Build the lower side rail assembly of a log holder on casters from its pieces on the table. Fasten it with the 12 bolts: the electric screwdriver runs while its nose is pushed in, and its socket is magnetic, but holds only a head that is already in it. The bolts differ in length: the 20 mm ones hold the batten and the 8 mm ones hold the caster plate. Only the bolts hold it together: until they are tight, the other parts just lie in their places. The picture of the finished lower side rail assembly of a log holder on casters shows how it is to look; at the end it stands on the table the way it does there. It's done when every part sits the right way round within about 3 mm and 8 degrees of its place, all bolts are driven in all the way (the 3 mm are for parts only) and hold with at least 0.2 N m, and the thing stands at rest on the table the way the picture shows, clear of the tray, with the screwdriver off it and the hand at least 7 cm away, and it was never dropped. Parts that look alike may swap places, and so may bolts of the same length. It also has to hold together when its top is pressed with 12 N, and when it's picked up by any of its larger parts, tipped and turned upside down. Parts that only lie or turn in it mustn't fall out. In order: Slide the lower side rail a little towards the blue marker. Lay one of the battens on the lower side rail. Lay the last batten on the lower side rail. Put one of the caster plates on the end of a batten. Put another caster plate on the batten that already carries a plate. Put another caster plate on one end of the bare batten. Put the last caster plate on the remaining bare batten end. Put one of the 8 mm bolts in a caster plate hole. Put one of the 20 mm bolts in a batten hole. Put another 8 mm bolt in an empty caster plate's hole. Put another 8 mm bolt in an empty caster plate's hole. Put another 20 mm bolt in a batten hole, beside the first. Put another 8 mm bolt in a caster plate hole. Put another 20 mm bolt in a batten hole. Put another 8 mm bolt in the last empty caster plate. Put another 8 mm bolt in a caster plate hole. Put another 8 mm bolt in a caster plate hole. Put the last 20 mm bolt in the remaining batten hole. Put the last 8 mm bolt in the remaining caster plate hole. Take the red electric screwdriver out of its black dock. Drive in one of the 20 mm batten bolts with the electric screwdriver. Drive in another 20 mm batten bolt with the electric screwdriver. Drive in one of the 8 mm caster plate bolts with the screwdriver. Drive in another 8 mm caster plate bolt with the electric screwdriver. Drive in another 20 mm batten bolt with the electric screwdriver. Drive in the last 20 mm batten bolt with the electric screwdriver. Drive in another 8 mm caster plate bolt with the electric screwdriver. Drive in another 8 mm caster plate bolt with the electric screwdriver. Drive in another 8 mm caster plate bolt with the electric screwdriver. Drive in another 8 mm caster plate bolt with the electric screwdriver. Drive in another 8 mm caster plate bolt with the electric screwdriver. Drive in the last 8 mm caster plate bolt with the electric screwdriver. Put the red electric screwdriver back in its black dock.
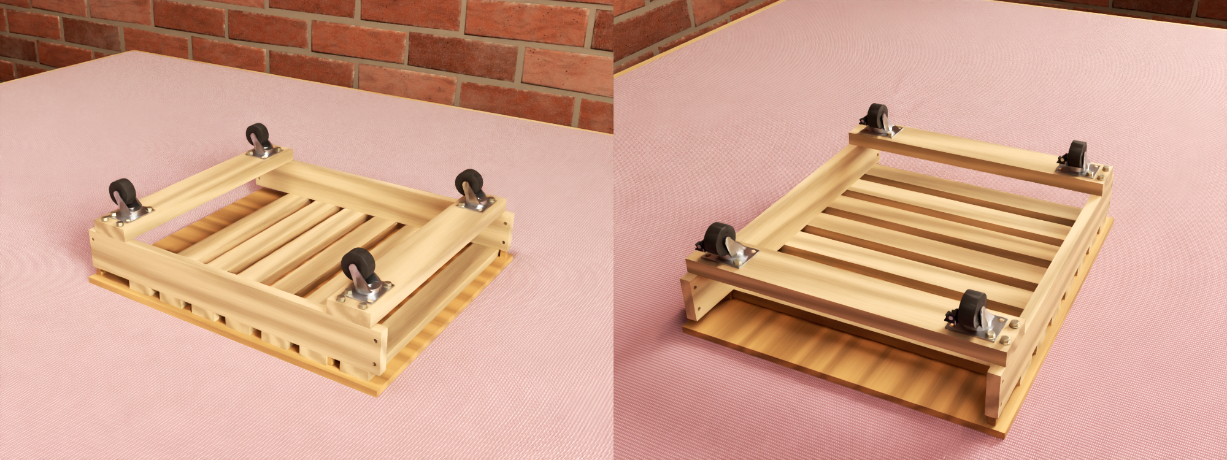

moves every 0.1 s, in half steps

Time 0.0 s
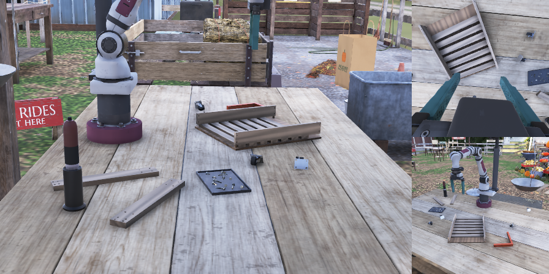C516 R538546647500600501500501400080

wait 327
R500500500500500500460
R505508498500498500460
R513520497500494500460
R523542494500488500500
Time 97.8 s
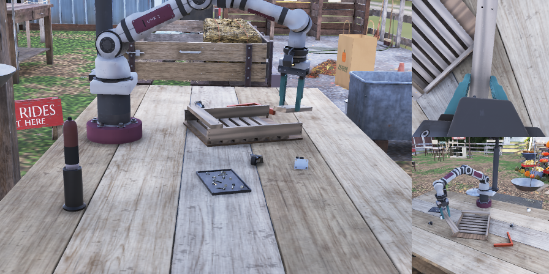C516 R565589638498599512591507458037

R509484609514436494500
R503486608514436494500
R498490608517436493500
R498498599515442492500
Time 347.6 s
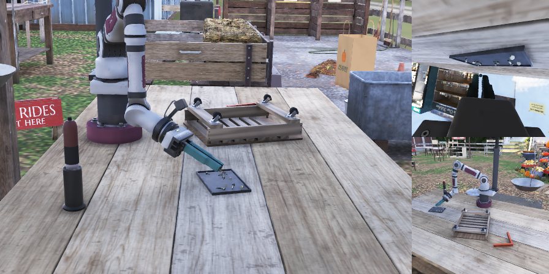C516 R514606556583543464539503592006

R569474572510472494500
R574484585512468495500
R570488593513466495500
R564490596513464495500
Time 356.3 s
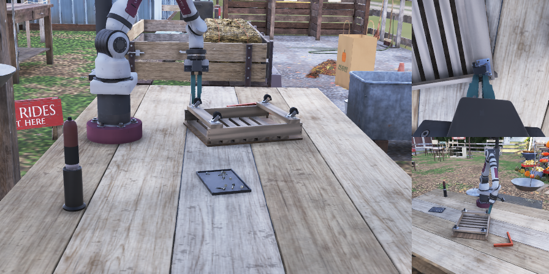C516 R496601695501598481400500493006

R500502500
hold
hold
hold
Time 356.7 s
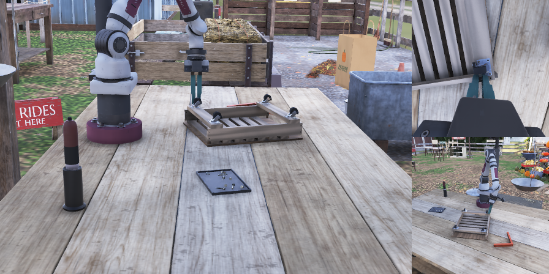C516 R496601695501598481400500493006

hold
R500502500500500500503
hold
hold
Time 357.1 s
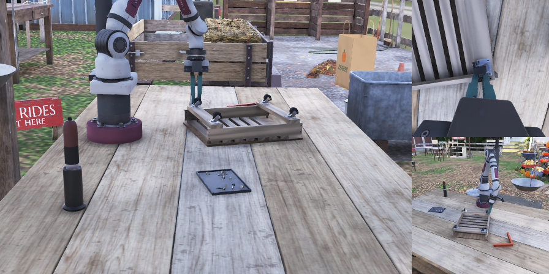C516 R496601695501598481400500493008

hold
hold
hold
hold
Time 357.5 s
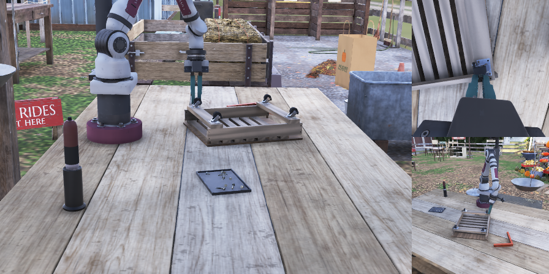C516 R496601695501598481400500493008

hold
hold
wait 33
R500498500
R500488500
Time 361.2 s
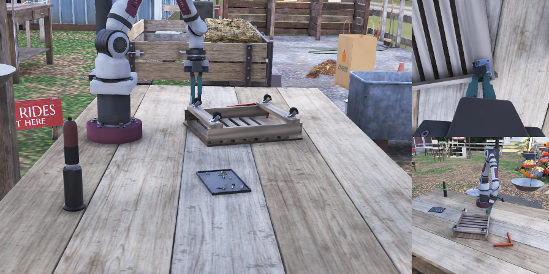C516 R496601695501598481400500493008

R501474503
R504458500
R512448493501496503500
R525456477501488507500
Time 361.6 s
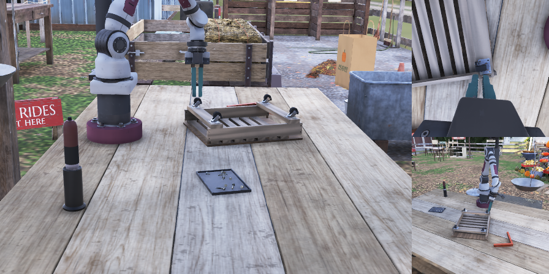C516 R496594695501598481400500493008

R540474459502480510505
R555494442504474511500
R566508430504470511500
R567518419505468509497
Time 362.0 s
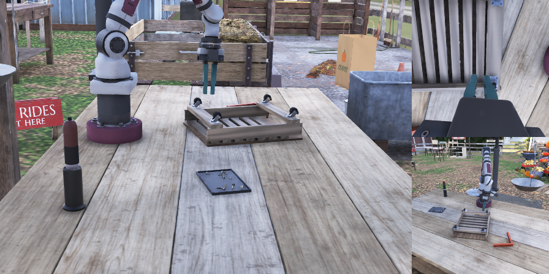C516 R508590684496599485404492474013

R560520414505468507500
R553516410505468507500
R549514406506468505500
R541512404505470504500
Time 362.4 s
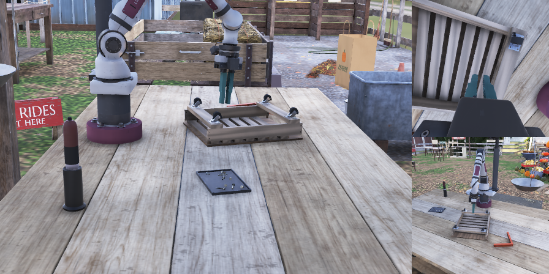C516 R520594665493599490413489452010

R532510402505470503500
R525510399504470502500
R518512395504472502500
R511516392504472500500
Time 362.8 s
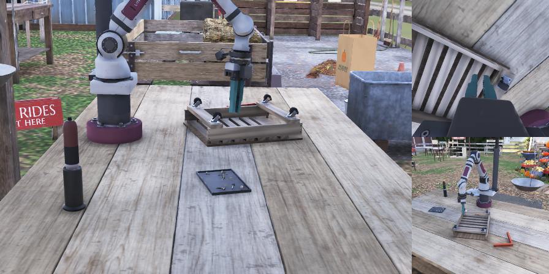C516 R526596644492600494425490434010

R507518390504472500500
R500516391503472499500
R492512394503472499500
R485510395503472499500
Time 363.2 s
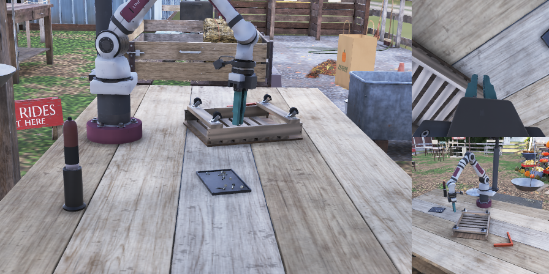C516 R526599622494600497440494420010

R480508392501472498500
R470510394501474498500
R463512399501474498500
R457514401501474498500
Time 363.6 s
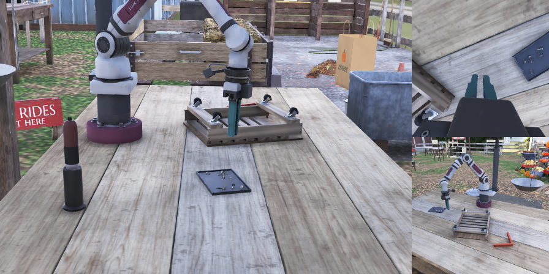C516 R521601600496600500457498410010

R455512402499474497500
R447510403499476497500
R442512405499476497500
R445518417499478497500
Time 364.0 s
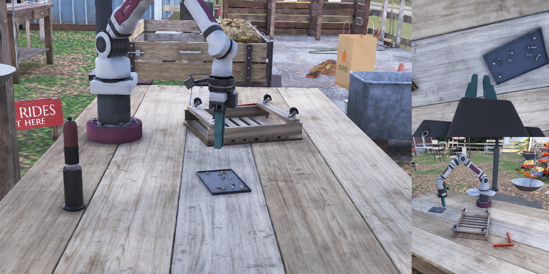C516 R512603582499600501472500404010

R453526432496480498500
R468532457496488500500
R485534481497496501500
R495524496
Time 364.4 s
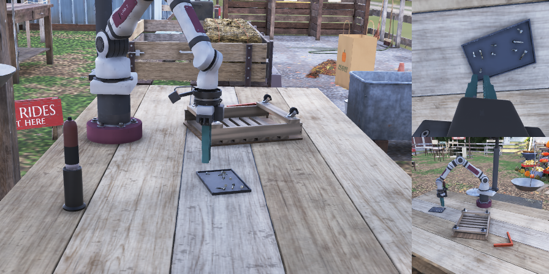C516 R504608570500600500484500401010

hold
hold
hold
hold
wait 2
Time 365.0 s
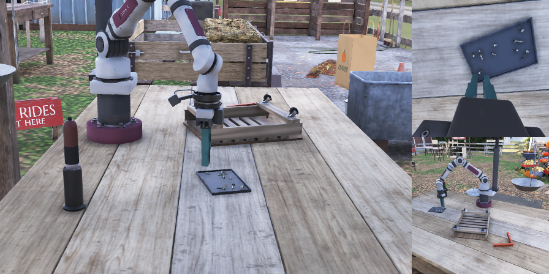C516 R504611569500600499483499401010

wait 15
R498502499500498500500
R498510499500496500500
R497516501500496500500
R497520501
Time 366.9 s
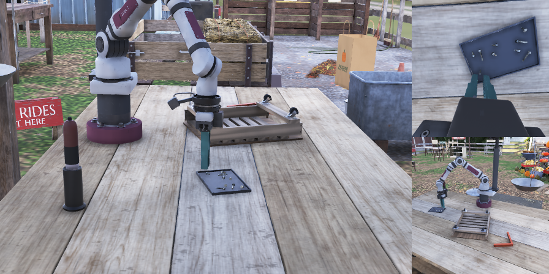C516 R503613569500600499486499401010

R500520500500498500500
R501516498
R501510498
R499506497
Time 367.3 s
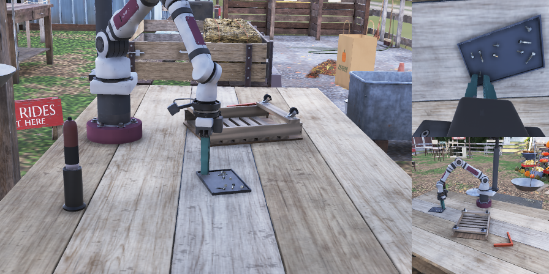C516 R503616569500600499486500401010

R498502495
R497500492
R499502493500494500500
R499502497500480500500
